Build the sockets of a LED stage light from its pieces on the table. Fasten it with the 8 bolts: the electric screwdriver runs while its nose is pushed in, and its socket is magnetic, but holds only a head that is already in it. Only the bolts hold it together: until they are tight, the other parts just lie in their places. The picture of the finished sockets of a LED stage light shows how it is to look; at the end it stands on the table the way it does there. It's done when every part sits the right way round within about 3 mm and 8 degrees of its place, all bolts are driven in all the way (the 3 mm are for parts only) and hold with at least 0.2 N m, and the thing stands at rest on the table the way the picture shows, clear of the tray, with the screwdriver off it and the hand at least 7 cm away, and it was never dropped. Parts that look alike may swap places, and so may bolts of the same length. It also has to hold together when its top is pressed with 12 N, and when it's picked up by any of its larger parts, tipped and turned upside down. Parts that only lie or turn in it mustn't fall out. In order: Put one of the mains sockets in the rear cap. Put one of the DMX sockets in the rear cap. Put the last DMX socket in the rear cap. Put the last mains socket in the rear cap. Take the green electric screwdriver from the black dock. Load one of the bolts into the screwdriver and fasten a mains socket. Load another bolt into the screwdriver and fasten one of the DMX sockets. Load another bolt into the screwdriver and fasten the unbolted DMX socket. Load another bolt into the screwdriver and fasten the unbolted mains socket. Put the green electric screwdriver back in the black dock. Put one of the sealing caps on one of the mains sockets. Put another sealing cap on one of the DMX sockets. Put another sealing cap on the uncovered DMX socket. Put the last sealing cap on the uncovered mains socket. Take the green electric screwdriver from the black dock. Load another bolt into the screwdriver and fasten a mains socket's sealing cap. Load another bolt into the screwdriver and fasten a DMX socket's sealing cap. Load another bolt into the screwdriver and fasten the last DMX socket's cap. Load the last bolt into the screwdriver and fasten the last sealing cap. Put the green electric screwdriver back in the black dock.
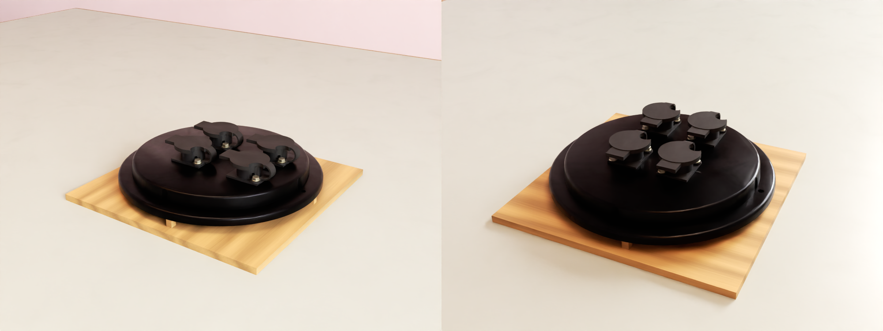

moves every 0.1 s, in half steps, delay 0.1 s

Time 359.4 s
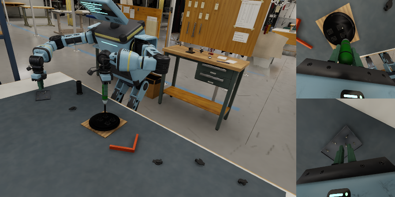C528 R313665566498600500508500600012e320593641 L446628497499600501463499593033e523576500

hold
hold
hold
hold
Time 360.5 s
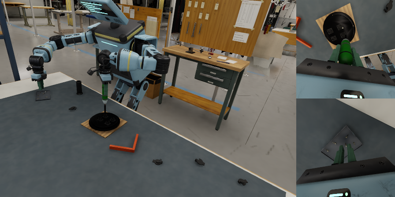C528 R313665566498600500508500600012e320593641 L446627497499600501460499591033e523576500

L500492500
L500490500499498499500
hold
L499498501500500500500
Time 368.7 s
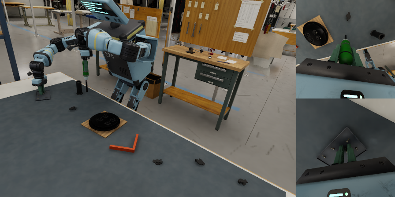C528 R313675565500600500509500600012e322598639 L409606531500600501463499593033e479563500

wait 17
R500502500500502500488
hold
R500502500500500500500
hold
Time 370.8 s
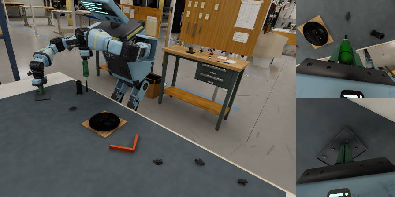C528 R313675565500600500509500600002e322598639 L409606531500600501463499593033e479563500

R501498501
R501492501
R504482498499500499500
R513474495497502494500
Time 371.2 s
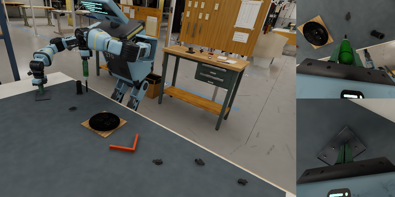C528 R314673565500600500509500600001e321597639 L409606531500600501463499593033e479563500

R528472490497504489500
R546470485493504480500
R566474479489506474500
R581482471487508467500
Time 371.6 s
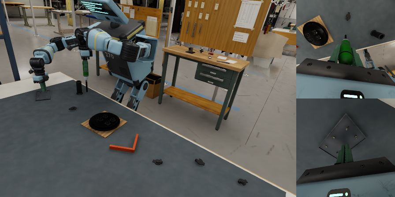C528 R323667562514599494513504599001e321597641 L409606531500600501463499593033e479563500

R591488466487508461500e503516497
R595486465487508461500
R598484464485508460500
R600482464487510458500
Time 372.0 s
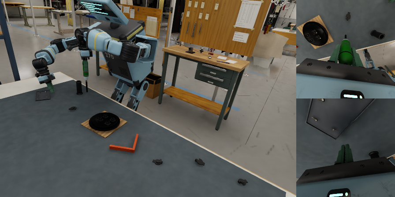C528 R344663554541590483521509597001e322602640 L409606531500600501463499593033e479563500

R602486466488510457500
R600488467487508458500
R599490469488506459500e519538491
R599486469490506458500
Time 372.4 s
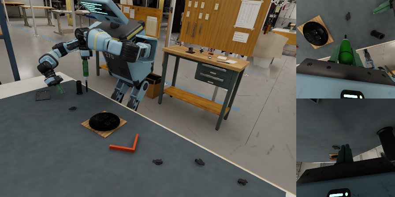C528 R366661547565570472530509595001e326610638 L409606531500600501463499593033e479563500

R598484467490506458500
R598482467491506457500
R596480466491506457500
R593482469491504459500
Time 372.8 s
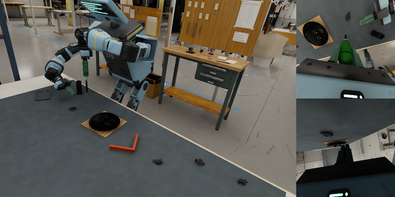C528 R388657539583544465537505593001e334622635 L409606531500600501463499593033e479563500

R585482472493504466500e540544480
R572480474495502473500
R557482479496502480500
R543488482497502489500
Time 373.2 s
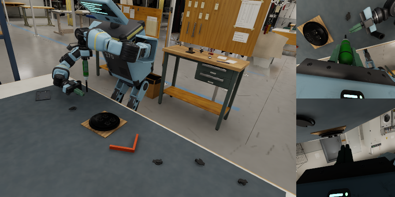C528 R404653533589523462539500592001e342630630 L409606531500600501463499593033e479563500

R529492489497500494500
R517496494500500497500
R507498498
hold
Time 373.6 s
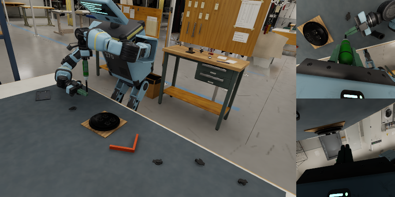C528 R409651532590520461539500592001e344631628 L409606531500600501463499593033e479563500

hold
R500500500
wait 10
R500498500
R500494500
R499492499
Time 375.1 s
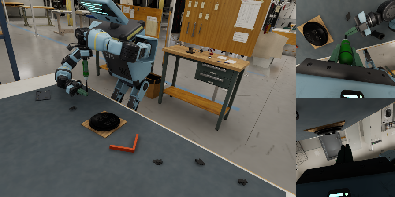C528 R409651532590521462539500592001e344631628 L409606531500600501463499593033e479563500

R499494499
R500494500
R500494500
R500494500
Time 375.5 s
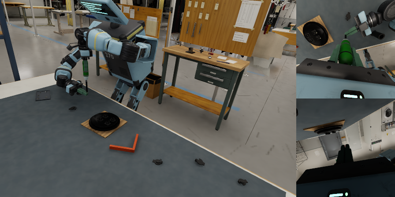C528 R409649531590521462539500592001e344631628 L409606531500600501463499593033e479563500

R501492499
R501490499
R500500500500500500500 L500498500
hold
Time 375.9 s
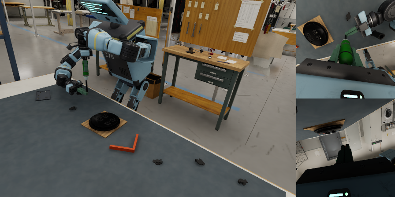C528 R409649531590521462539500592001e343630628 L409605531500600501463499593033e479563500

hold
hold
hold
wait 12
R500498500 L499498499500514500500
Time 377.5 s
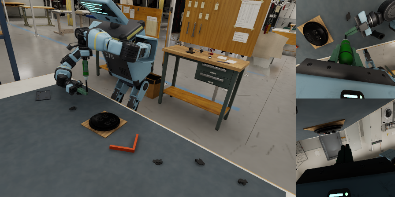C528 R409649531590521462539500592001e344630628 L409606531500600501463499593033e479563500

R500496500 L497498497500532500500
R500494500 L499500499500540500500
L501500499500542500500
L501502501500542500500
